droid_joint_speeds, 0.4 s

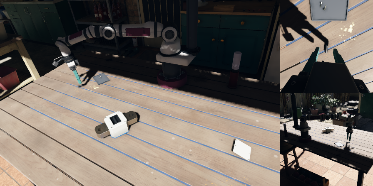R joints 62 77 26 -30 95 122, 263 -502 47, -4 4 -100, 54 84 1, 44. Camera 872 454 650, -63 -51 -59, -54 83 -14

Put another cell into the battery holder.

[-0.03, 0.06, -0.12, -0.13, 0.13, -0.41, 0.45]
